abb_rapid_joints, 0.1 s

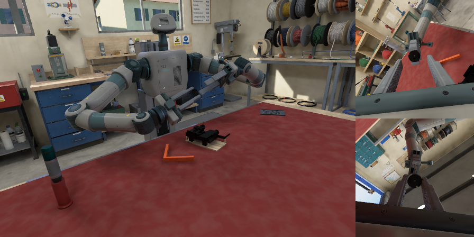R joints 50 59 -56 102 -2 54 -54, 560 -166 268, 0 96 26, -71 -18 68, 35. L joints 71 31 -62 111 -75 40 -69, 560 -105 283, 0 -97 -26, -71 18 -68, 64. Torso joints 589. Base. Camera 1245 -705 481, -79 51 -35, 57 82 -7
T_ROB_R: MoveAbsJ [49.9,59.0,-56.3,102.4,-1.9,53.6,-53.9], vmax, fine, tool0;
T_ROB_R: g_MoveTo 35.0;
T_ROB_L: MoveAbsJ [70.6,31.2,-61.8,110.7,-75.2,40.3,-69.1], vmax, fine, tool0;
T_ROB_L: g_MoveTo 63.7;
Set_torso [589.5];
Set_base [0.0,0.0,0.0];

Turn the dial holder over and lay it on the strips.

T_ROB_R: MoveAbsJ [49.8,59.0,-56.3,102.4,-1.9,53.6,-54.0], vmax, fine, tool0;
T_ROB_R: g_MoveTo 24.8;
T_ROB_L: MoveAbsJ [70.8,29.8,-62.7,110.2,-76.6,39.6,-68.1], vmax, fine, tool0;
T_ROB_L: g_MoveTo 60.6;
